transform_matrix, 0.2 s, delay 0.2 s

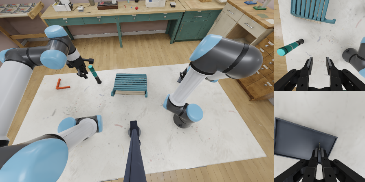R 473 -565 29, 3 6 -100, 36 93 7, 6. L 379 301 330, 0 0 -100, -100 -10 0, 36. Camera -94 -7 847, 49 -6 -87, -11 -99 0
right matrix: -0.931 0.363 0.032 0.473 0.364 0.929 0.061 -0.565 -0.008 0.069 -0.998 0.029; gripper: 0.006
left matrix: 0.095 -0.995 -0.001 0.379 -0.995 -0.095 0.002 0.301 -0.002 0.001 -1.000 0.330; gripper: 0.036

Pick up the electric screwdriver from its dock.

right matrix: -0.954 0.298 0.015 0.473 0.298 0.949 0.099 -0.552 0.016 0.099 -0.995 0.061; gripper: 0.000
left matrix: 0.046 -0.999 0.001 0.414 -0.999 -0.046 0.002 0.304 -0.002 -0.001 -1.000 0.317; gripper: 0.045
